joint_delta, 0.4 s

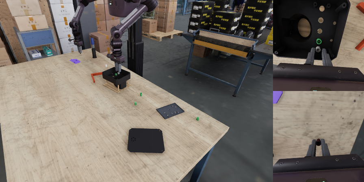R joints 61 64 -110 85 -43 -9 100, 377 -395 791, 0 0 -100, 18 -98 0, 14. L joints 75 71 -116 98 -51 -10 -55, 371 391 860, -1 0 -100, 18 -98 0, 21. Torso joints 860. Base. Camera 955 1331 1394, -53 -64 -55, -78 63 1

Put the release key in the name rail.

R515522509528477495502486 L535519528565432487537505 B500500500
